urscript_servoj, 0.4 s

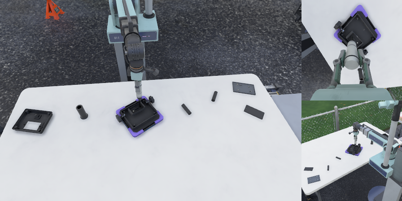R joints -6 95 55 51 0 -94 -73, 613 60 234, 1 1 -100, 98 -18 1, 34. Torso joints 685. Base. Camera 1258 71 949, -61 5 -79, 9 100 0
servoj([-0.1056, 1.6533, 0.055, 0.051, 0.0064, -1.6401, -1.2825])
rq_move(165)
set_torso([0.685])
set_base([0.000, 0.000, 0.0000])

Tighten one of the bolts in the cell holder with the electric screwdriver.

servoj([-0.1072, 1.6487, 0.055, 0.051, 0.0025, -1.6393, -1.2812])
rq_move(255)
